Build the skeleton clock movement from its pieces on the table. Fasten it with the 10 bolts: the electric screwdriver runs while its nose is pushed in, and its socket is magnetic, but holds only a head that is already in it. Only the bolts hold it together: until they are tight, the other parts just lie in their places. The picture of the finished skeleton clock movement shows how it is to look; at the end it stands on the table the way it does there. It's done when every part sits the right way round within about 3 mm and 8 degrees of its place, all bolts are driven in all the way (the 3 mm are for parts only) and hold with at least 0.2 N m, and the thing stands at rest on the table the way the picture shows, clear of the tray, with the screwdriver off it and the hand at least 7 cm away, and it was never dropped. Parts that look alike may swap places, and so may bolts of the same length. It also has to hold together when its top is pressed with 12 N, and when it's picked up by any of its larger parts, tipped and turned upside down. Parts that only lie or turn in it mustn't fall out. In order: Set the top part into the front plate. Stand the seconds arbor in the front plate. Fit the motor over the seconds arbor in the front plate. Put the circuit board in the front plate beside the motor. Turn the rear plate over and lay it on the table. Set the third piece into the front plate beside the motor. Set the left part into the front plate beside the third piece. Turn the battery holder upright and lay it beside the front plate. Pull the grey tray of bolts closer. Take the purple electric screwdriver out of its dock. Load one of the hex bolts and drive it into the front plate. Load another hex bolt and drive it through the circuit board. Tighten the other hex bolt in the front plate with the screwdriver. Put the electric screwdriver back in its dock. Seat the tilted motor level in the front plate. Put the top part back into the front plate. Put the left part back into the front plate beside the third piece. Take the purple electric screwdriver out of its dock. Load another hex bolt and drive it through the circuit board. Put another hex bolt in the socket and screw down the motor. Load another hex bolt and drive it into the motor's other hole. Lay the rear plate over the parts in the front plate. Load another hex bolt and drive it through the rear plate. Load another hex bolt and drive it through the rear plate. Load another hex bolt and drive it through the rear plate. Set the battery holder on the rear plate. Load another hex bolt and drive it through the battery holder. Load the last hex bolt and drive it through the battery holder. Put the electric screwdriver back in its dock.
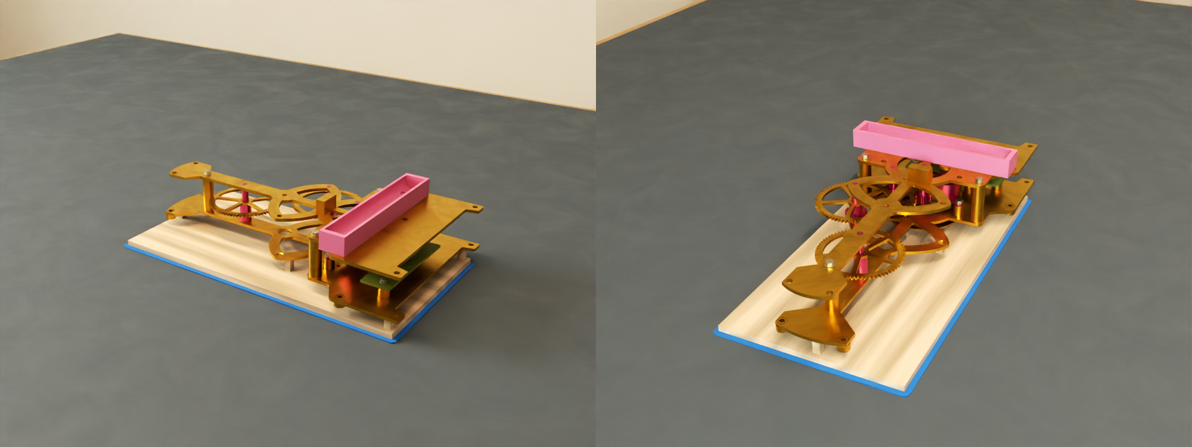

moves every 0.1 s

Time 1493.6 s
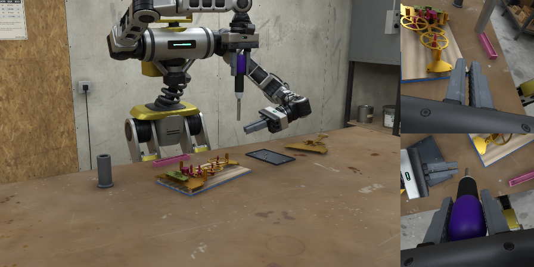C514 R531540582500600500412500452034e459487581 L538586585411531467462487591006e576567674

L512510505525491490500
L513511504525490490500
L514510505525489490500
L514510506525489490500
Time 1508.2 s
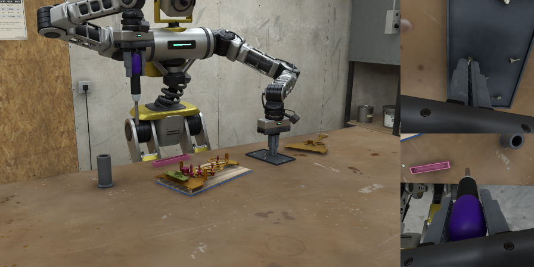C514 R452537559500600500427500431034e385498581 L563612600500600500413500450002e586550668

hold
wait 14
L500500500
R509499503e505493499 L498493499499503502500
R522499507500502500500 L496482498497508505500
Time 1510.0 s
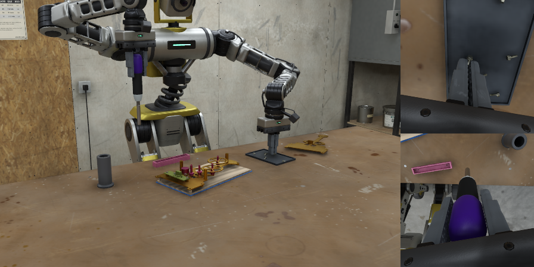C514 R455537559500600500427500431034e386497581 L563610599498600499412498453002e586550668

R533499510500503500500 L492480495492515510500
R540500512500504500500 L487486492489523516500
R544501512500504500500 L484492490487528518500
R546501513500504500500 L483493490486529519500
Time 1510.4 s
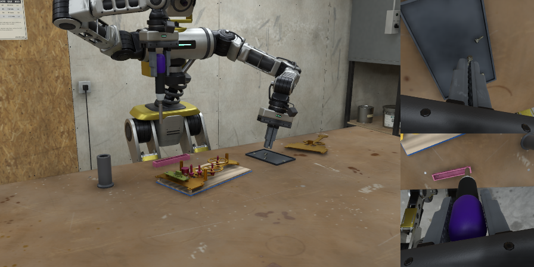C514 R472538564500600500423500436034e399492576 L557604596473595487405471489002e588549673

R546500513500504499500e540486493 L483493490484528518500
R546499514500504499500 L483492490480527517500
R545499514500505500500 L483491490477525516500
R545499514500505500500 L484490491476524515500
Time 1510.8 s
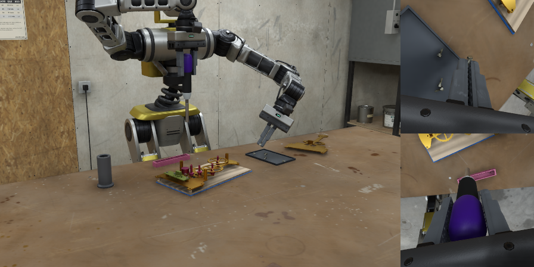C514 R492538570499600500419500441034e418486573 L549600592444579477419453536002e587553676

R545499513499504499500 L484490491475523514500
R545499514499504499500 L484490492473521514500
R544499514500504500500 L485490492471519514500
R544499513500504500500 L485490492469517513500
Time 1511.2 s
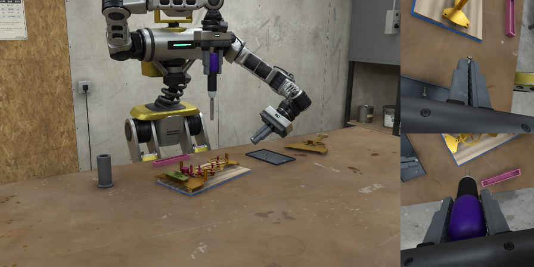C514 R512538576500600500416500446034e437485575 L543596588421554470446463575002e583559676

R542501512500504500500e541498511 L485489492468514512500
R539503511500504499500 L486489492468512511500
R533507509500503499500 L485490492472511510500
R526511507500502500500 L482491492478509508500
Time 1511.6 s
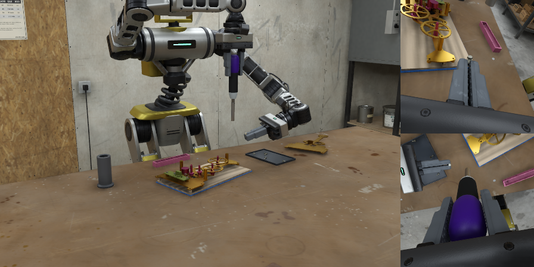C514 R528540581500600500413500451034e454485580 L536591584409526468465493593002e576567674

R516514504500502500500 L482493493486505505500
R507514501 L484495494494502502500
R501509499 L489496496
R500503500
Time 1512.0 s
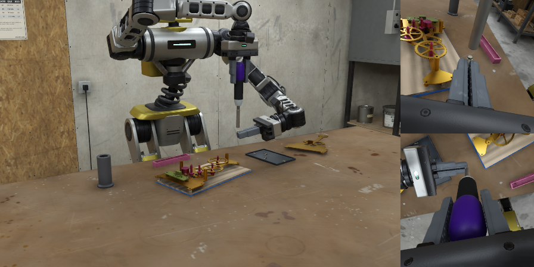C514 R531546581500600500412500452034e459489580 L531589582407521468468500595002e572570671

L499500500
hold
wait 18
R500500500
R500504500
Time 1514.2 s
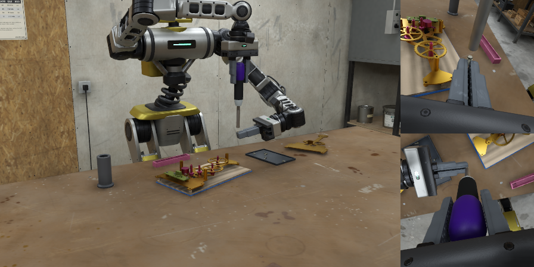C514 R531546582500600500412500452034e458489580 L530589582407521468468500595002e572570671

R500508500 L500499500
R500509500
R500508500
R500508500 L500499500
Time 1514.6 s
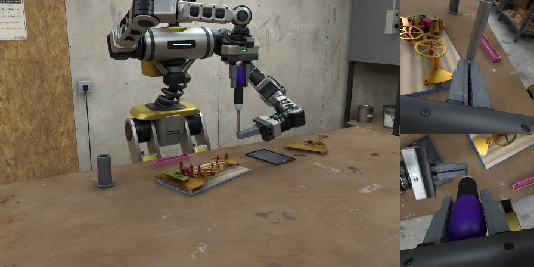C514 R531549582500600500412500452034e459490580 L531590582408521468468500595002e572570671

R500509500 L500497499499500502500
L499497499497500507500
R500504500 L498497499496500512500
R502503501 L497497500495500514500
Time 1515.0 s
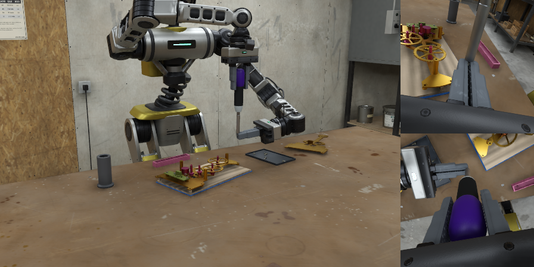C514 R531551582500600500412500452034e459491579 L530590582406510468468500595002e570571670

L498497500495500512500
R500503502 L499497500497500508500
R498502502
R497502500
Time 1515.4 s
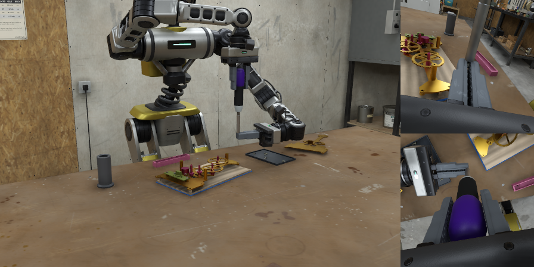C514 R531551582500600500412500452034e459491579 L530590582405500468468500595003e567573669

R497503499
R499503497
R500503497
R502503497 L500498500
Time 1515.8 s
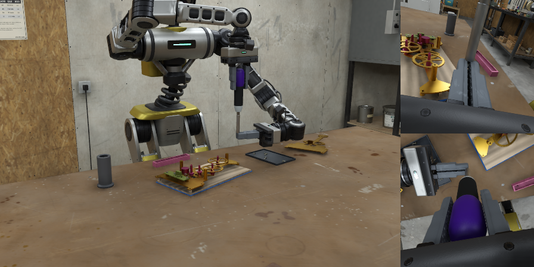C514 R531551581500600501412501452034e458491579 L530589582405500468468500595002e567573669

R502503499
R501503500
R499502501
R499498501
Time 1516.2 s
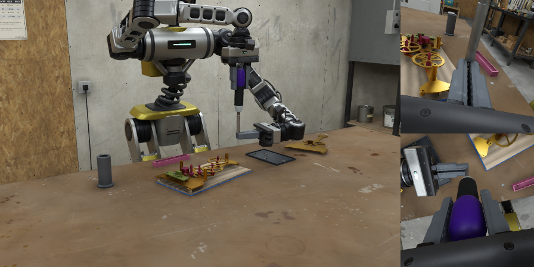C514 R531550581500600501412500452034e459491579 L530589582405500467467500595003e567573669

R499495501
R500496500
hold
hold
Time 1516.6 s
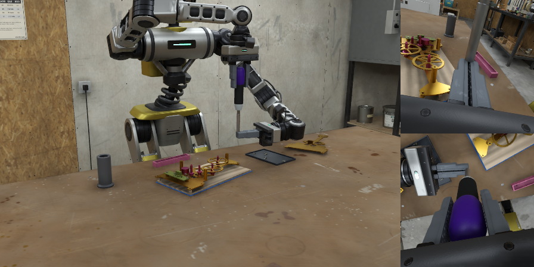C514 R531549581500600500412500452034e459490580 L530589582405500468468500595002e567573669

hold
hold
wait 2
L500501500500500500518
hold
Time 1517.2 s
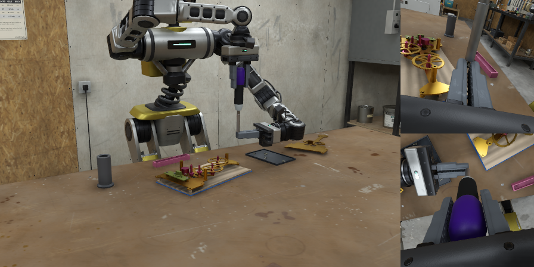C514 R531549581500600500412500452034e459490580 L530589582405500468468500595018e567573669

hold
hold
hold
hold
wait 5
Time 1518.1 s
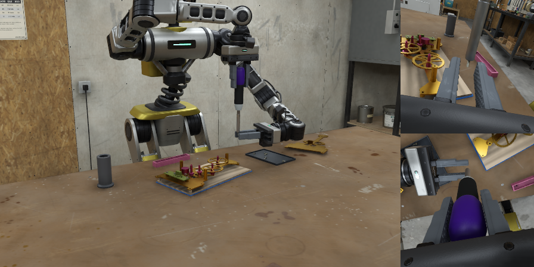C514 R531549581500600500412500452034e459490580 L530589582405500468468500595020e566573668

hold
hold
hold
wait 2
R498497499 L504500502501500499500
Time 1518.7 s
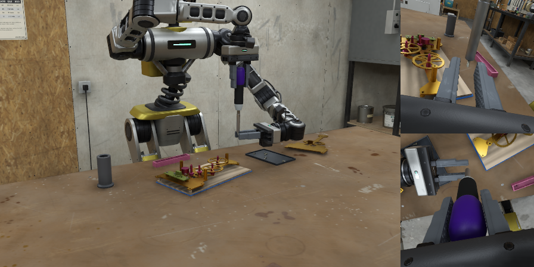C514 R531549581500600500412500452034e459490580 L530589582405500468468500595020e567573668

R493490495 L516498507502499498500
R488486490 L527493512505496497500
R483490485 L528484516512491493500
R479497483 L526476519518487489500
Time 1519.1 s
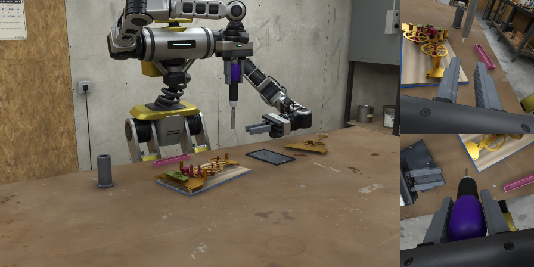C514 R525545576500600500412500452034e454489578 L541584588409512460458491590020e574571677

R474502479 L525470522522484486500
R471506475 L524468524524482486500
R468507472 L524465525524481486500
R468507472e471503492 L525465526524481486500
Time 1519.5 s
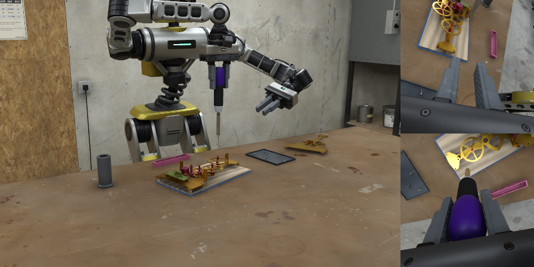C514 R512548565500600500412500452034e442490573 L552570598429547447432474569020e589553697

R469507472 L526466527523479486500
R470508472 L528467527521476486500
R471508473 L529466527518474487500
R471507474 L530465526515472487500
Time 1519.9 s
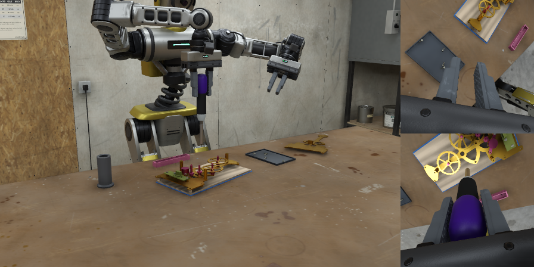C514 R500552553500600500412500452034e430493570 L564555610462575445408476531020e595532708

R473507477 L530465526513472487500
R476509479 L528466526513473487500
R482511483 L524470523512475489500
R486512487 L520474520510479490500
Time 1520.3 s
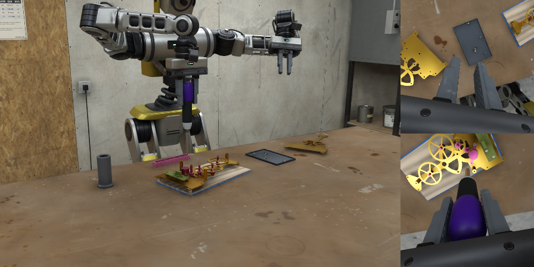C514 R490557545500600500412500452034e423496569 L575541620498587451401492490020e596524710

R492513493 L515481515508485493500
R496512498 L510486511506489495500
R499507500 L506493506504494497500
hold
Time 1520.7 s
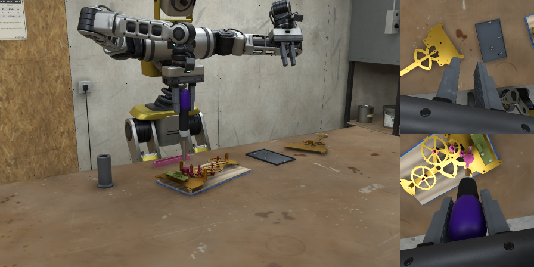C514 R488561543500600500412500452034e421499568 L579536624511590458403500476020e597523705

hold
hold
hold
hold
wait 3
